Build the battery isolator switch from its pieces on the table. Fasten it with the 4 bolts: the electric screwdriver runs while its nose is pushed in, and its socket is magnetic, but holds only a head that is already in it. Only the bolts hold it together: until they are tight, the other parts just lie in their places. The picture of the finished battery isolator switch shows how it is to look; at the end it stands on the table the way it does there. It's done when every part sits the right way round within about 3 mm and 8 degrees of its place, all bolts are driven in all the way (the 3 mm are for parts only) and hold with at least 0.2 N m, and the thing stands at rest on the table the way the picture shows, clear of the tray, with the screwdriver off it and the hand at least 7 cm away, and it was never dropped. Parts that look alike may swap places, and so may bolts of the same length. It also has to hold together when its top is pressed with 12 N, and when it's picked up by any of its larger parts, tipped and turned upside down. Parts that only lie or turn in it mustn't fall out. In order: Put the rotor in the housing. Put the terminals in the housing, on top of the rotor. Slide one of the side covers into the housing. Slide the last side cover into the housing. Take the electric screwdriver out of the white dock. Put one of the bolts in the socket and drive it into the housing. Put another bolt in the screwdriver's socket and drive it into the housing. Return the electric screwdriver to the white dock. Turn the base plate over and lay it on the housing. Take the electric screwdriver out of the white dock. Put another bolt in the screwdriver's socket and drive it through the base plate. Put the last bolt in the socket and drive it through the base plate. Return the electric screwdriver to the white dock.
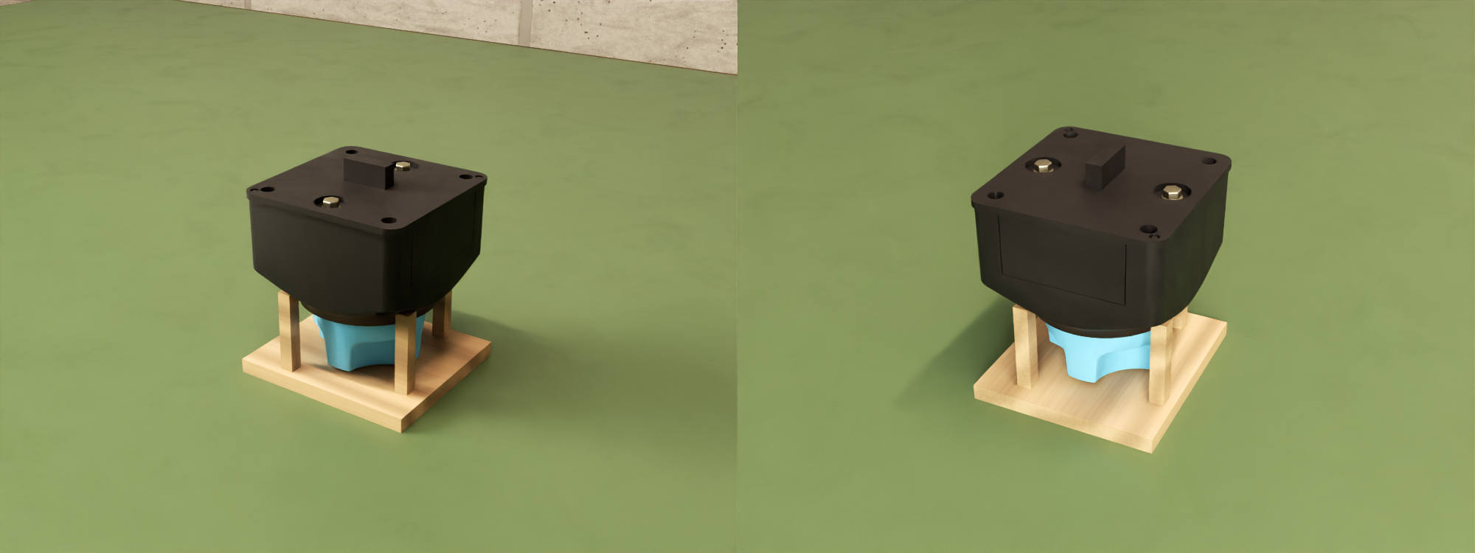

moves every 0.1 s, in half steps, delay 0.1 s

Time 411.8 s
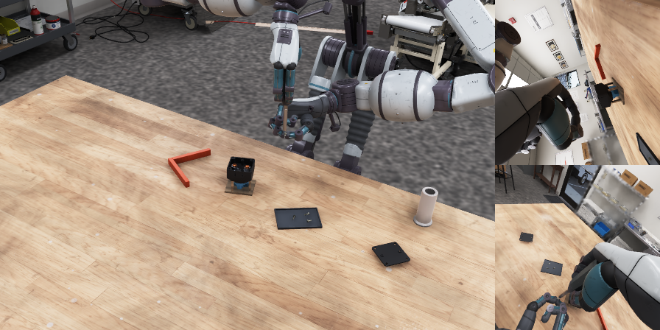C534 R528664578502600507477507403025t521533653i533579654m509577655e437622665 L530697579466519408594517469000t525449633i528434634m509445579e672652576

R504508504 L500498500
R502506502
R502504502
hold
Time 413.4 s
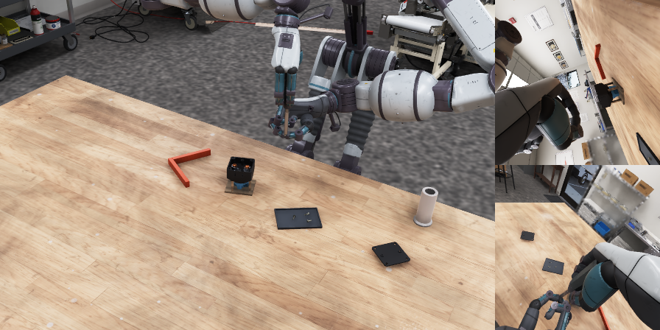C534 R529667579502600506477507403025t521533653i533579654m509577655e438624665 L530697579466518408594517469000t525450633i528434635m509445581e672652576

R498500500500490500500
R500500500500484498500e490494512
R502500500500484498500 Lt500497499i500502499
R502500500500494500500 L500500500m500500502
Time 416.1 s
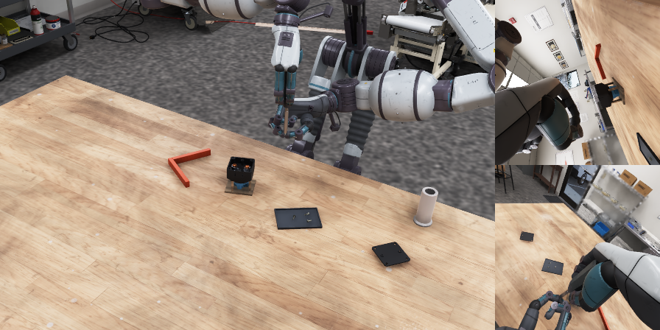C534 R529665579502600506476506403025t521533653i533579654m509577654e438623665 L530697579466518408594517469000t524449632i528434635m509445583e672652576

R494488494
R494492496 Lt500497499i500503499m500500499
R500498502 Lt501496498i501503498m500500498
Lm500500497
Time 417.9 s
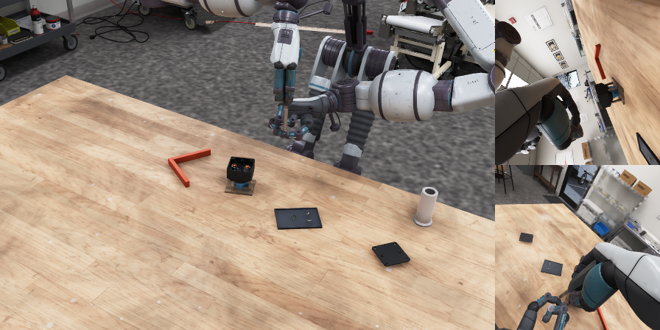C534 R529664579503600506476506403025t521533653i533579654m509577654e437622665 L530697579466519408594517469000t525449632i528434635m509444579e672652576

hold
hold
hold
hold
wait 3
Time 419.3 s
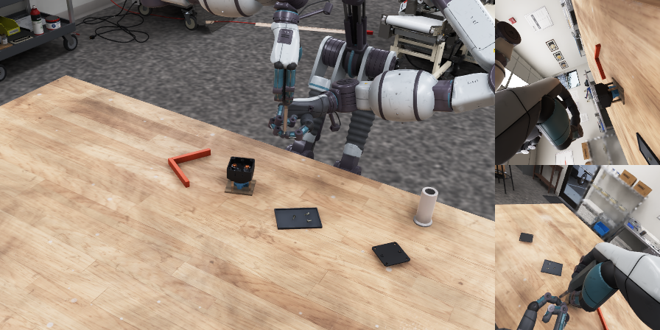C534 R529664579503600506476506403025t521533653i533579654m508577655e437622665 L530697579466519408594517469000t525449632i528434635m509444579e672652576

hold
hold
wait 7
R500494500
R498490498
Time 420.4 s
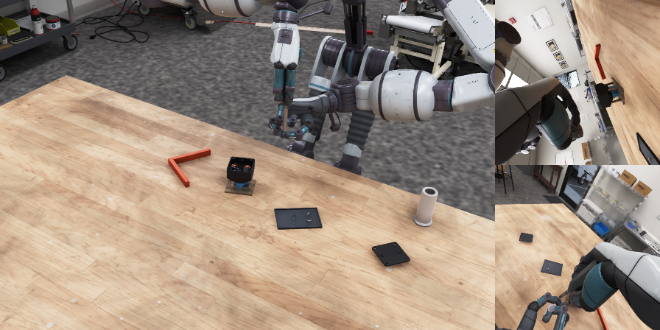C534 R529664579503600506476506403025t521533653i533579654m508577655e437622665 L530697579466519408594517469000t525449632i528434635m509444579e672652576

R490488494500502500500 L502498504
R478488490500506500500 L504498510
R460496485498512500500 L506496518
R446504479498516502500 L509494526502498502500
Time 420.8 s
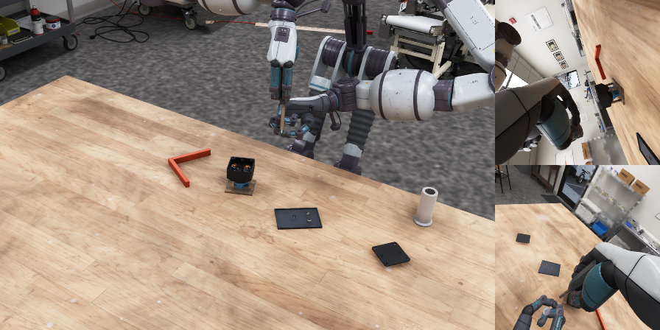C534 R526662577503600506473506404025t521533653i533579654m508577655e437621666 L531697581466519408594517469000t525449632i528434635m509444579e672653576

R427518474498520502500e487504524 L507498526506494506500t500498499i500502499m500501502
R415528466496524502500 L504502518512488512500t500504500i499497500m500502508
R411538462496526502500 L500508502520480522500t500508501i499493501m500501509
R417544464496524502500e490516518 L496514488527472529500t500509501i499492501m500500508e470550515
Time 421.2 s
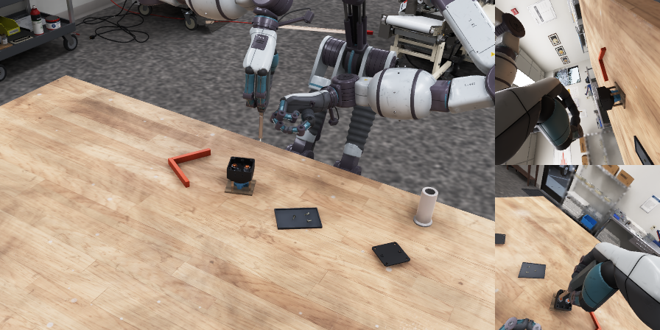C534 R510666571502600504459504409025t521533653i533579654m508577655e434623670 L532697585471523407594524476000t525450632i528433634m509446584e671656578

R433542469496518502500 L490518478529466533500m500500507
R453540477496514502500 L487518472531466533500
R476536489498508502500 L487518470533464535500e462550521
R490532496 L489518466535462537500
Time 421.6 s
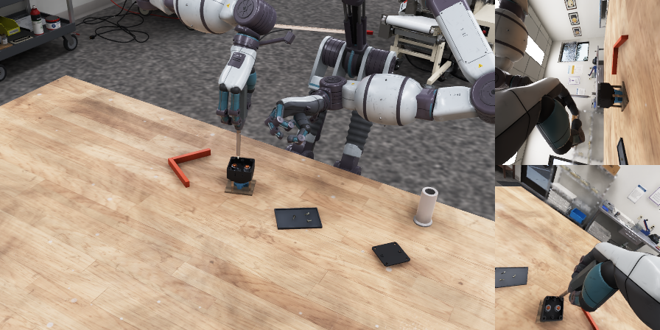C534 R497676565502600502448503415025t521533653i533579654m508577655e433627673 L530701580485538409588547505002t524458633i527426636m509446592e665667582

R500524498 L489518468535464537500
R502518500 L491518468533464535500e466546521
R502508500 L491516466533464535500
L489516464535464537500
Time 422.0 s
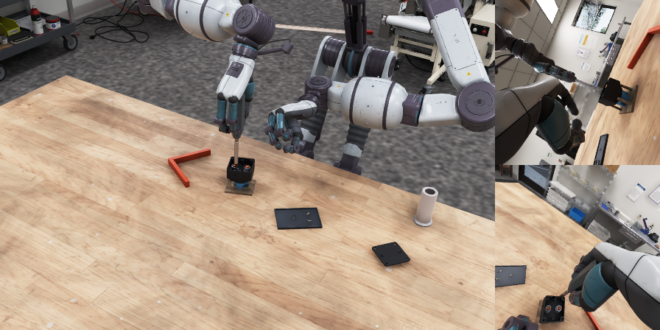C534 R497681564501600502447502415025t521533653i533579654m508577655e434629674 L529706573495557418567562540002t524458633i527426636m509446592e658676586

Ri497481493 L491518462535462537500e469538525
L493520464535462535500
L495518468531466531500
L495516472525472527500e480526518
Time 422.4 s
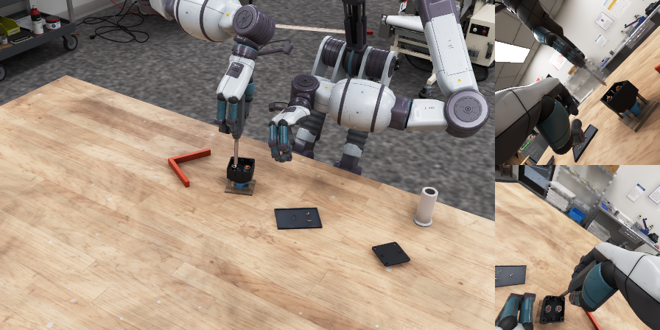C534 R497681564501600501447502415025t521533653i533579654m508577655e434630674 L528710567497574432540563567002t524458633i527426636m509446592e652684591

L498510480518480520500
L498506486512488514500
L500504494506494508500
hold
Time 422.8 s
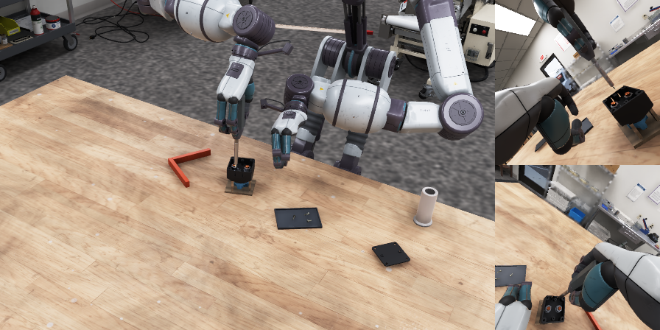C534 R497681564501600502448502415025t521533653i533579654m508577655e434630674 L527713563494583444519556581002t524458633i527426636m509446592e649688594

L500500500
hold
hold
hold
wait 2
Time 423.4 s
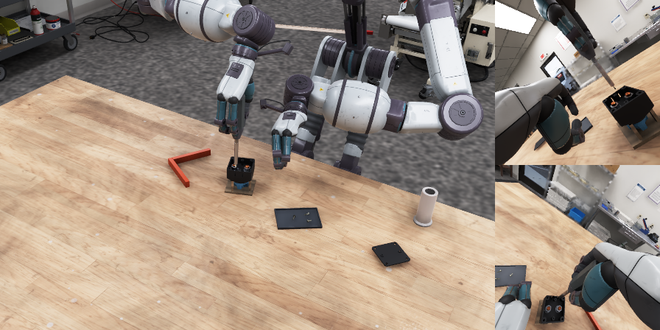C534 R497681564501600502448502415025t521533653i533579654m508577655e434630674 L527713563494583444518556581002t524458633i527426636m509446592e649688595

hold
hold
hold
hold
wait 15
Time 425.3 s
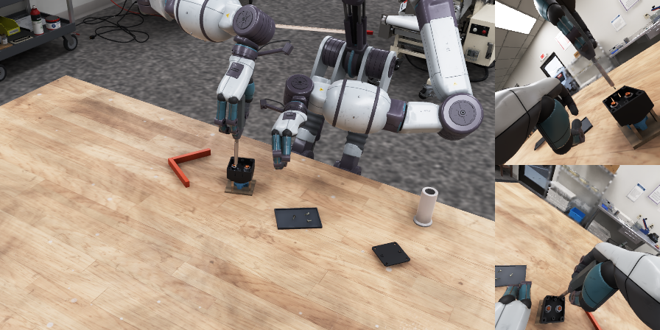C534 R497681564501600502448502415025t521533653i533579654m508577655e434630674 L527713563494583444518556581002t524458633i527426636m509446592e649688595

hold
hold
hold
hold
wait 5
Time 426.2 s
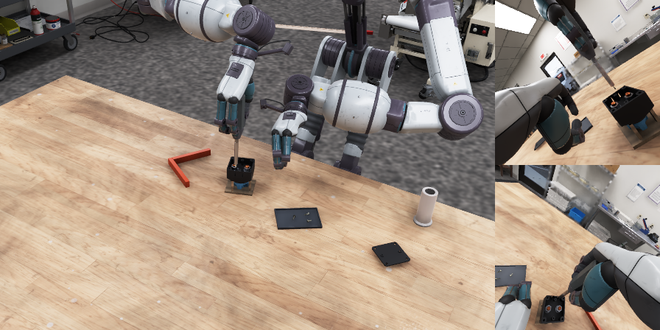C534 R497681564501600502448502415025t521533653i533579654m508577655e434630674 L527713563494583444518556581002t524458633i527426636m509446592e649688595

hold
hold
hold
hold
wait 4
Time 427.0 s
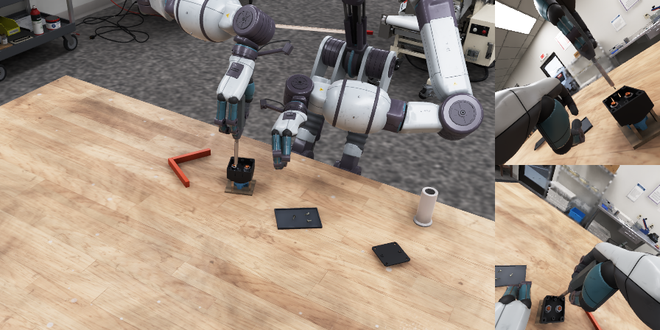C534 R497681564501600502448502415025t521533653i533579654m508577655e434630674 L527713563494583444518556581002t524458633i527426636m509446592e649688595

hold
hold
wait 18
R500500502
R498504502
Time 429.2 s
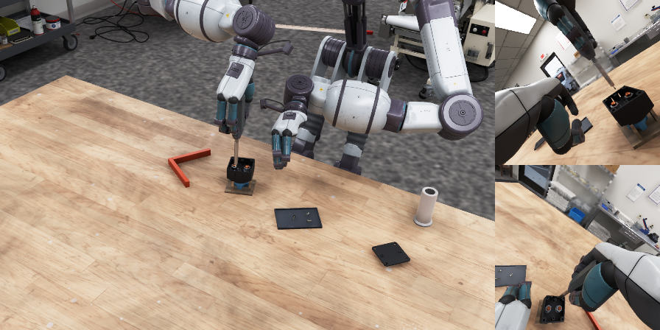C534 R497681564501600502448502415025t521533653i533579654m508577655e434630674 L527713563494583444518556581002t524458633i527426636m509446592e649688595

R498510502
R498512500498500498500
R500512500
R500510500
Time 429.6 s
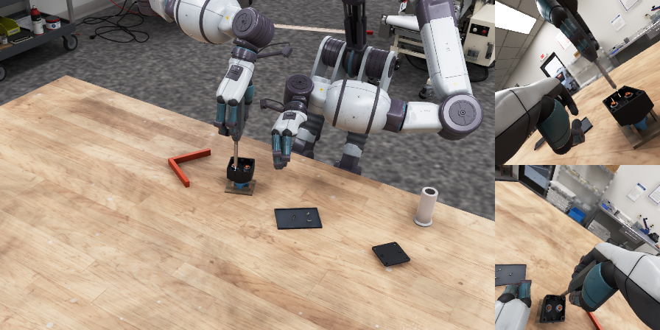C534 R497683565502600501448502415025t521533653i533579654m508577655e434631675 L527713563494583444518556581002t524458633i527426636m509446592e649688595

R502506500
R500504500
R500500500
hold
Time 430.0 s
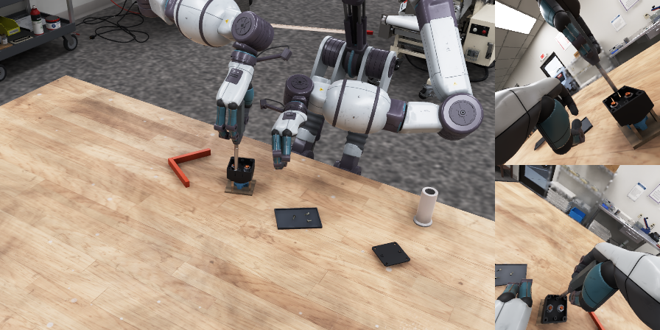C534 R497685564502600501448502415025t521533653i533579654m508577655e434632675 L527713563494583444518556581002t524458633i527426636m509446592e649688595

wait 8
Rt503532489
hold
hold
hold
hold
hold
hold
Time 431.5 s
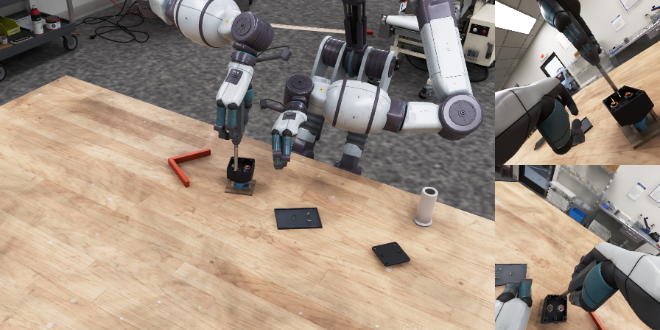C534 R497685564502600501448502415025t521533653i533579654m508577655e434633675 L527713563494583444518556581002t524458633i527426636m509446592e649688595

hold
hold
hold
hold
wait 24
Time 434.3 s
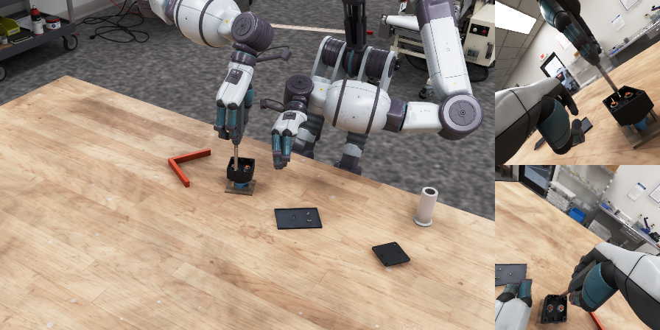C534 R497685564502600501448502415025t521533653i533579654m508577655e434633675 L527713563494583444518556581002t524458633i527426636m509446592e649688595

hold
hold
hold
hold
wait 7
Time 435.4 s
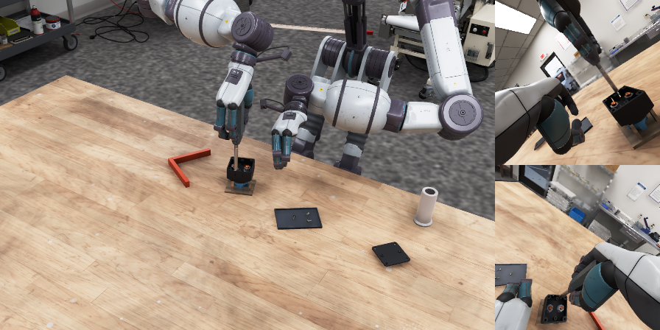C534 R497685564502600501448502415025t521533653i533579654m508577655e434633675 L527713563494583444518556581002t524458633i527426636m509446592e649688595

hold
R500500500
R500502502
R500504502
R500504502e500496498
R500506500
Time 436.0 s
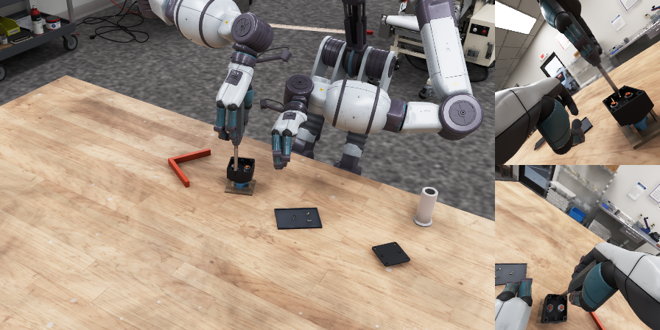C534 R497686565502600501448502415025t521533653i533579654m508577655e434633676 L527713563494583444518556581002t524458633i527426636m509446592e649688595

R498504500
R500504500
R500502500
R502502500
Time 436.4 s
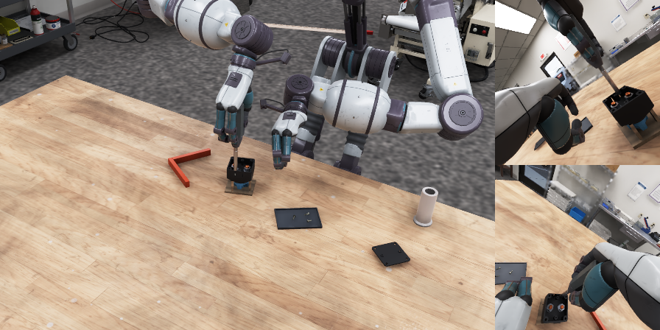C534 R496688565502600501448502415025t521533653i533579654m508577655e434633676 L527713563494583444518556581002t524458633i527426636m509446592e649688595

hold
hold
hold
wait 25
Rt504532489
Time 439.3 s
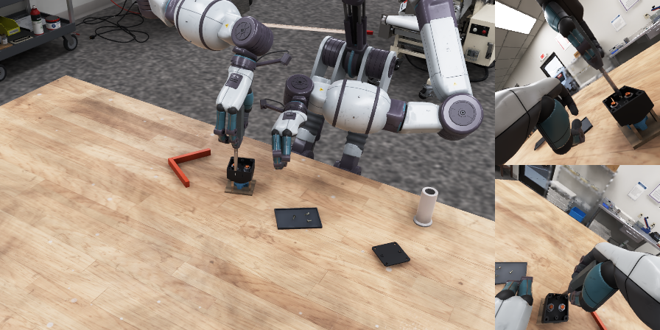C534 R497688565502600501448502415025t521533653i533579654m508577655e434633676 L527713563494583444518556581002t524458633i527426636m509446592e649688595

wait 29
R500502500
R500508500
R500514500
R500516500
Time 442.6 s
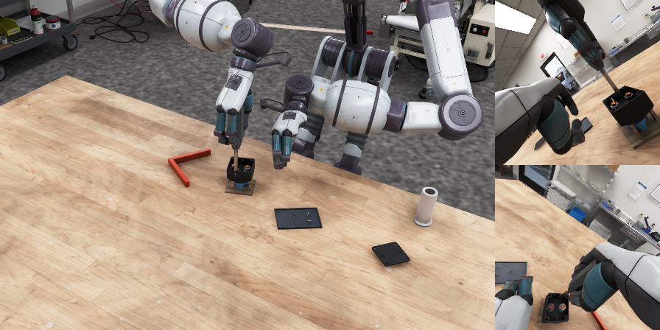C534 R497689565502600501448502415025t521533653i533579654m508576655e434634676 L527713563494583444518556581002t524458633i527426636m509446592e649688595

R500520500
R500518500
hold
R500518500
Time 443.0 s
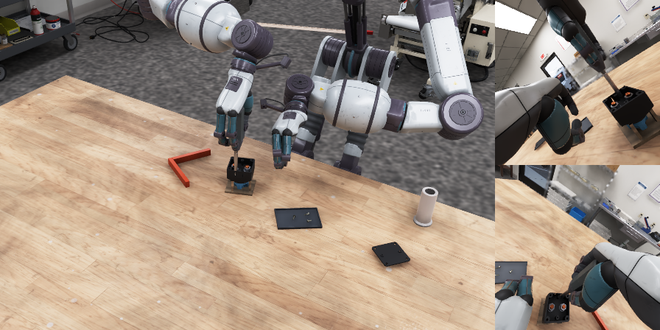C534 R497690565502600500448501415025t520533653i533579654m508576654e434635676 L527713563494583444518556581002t524458633i527426636m509446592e649688595

R500520500
hold
R498522502t504533489i498484495m500485493
hold
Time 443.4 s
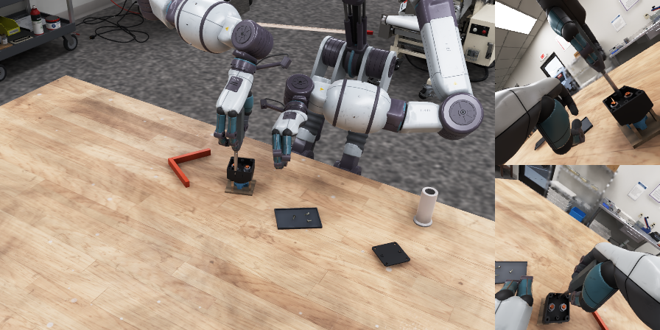C534 R497690564502600500448501415025t520533653i533579654m508576654e434635676 L527713563494583444518556581002t524458633i527426636m509446592e649688595

R498524500
hold
R500526502
R500528502
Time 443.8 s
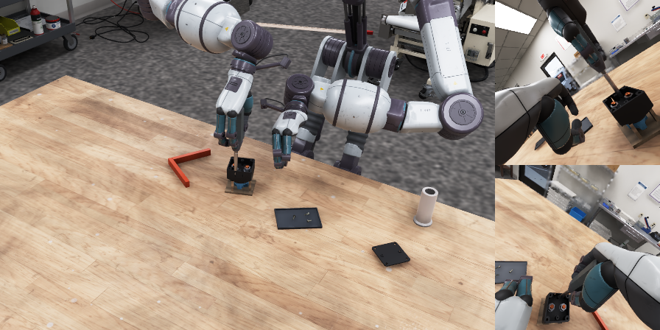C534 R497691565502600500448501415025t520533653i534579654m508576654e434635676 L527713563494583444518556581002t524458633i527426636m509446592e649688595

hold
R498530500
hold
R498532500
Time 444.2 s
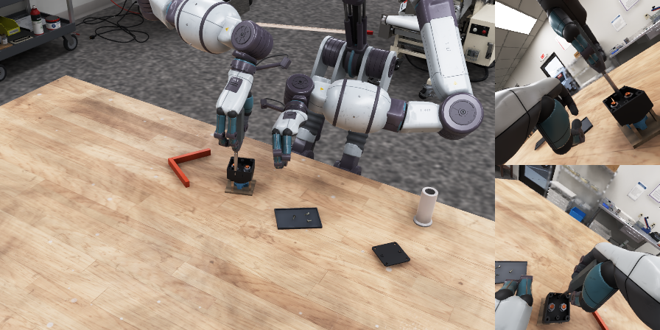C534 R497691565502600500448501415025t520533653i534579654m508576654e434635676 L527713564494583444518556581002t524458633i527426636m509446592e649688595

hold
R500534502i498485495
hold
hold
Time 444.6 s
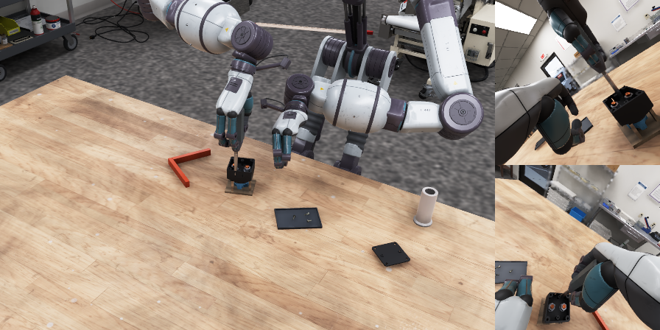C534 R497691565502600500448501415025t520533653i534578654m508576654e434636676 L527713564494583444518556581002t524458633i527426636m509446592e649688595

hold
hold
hold
hold
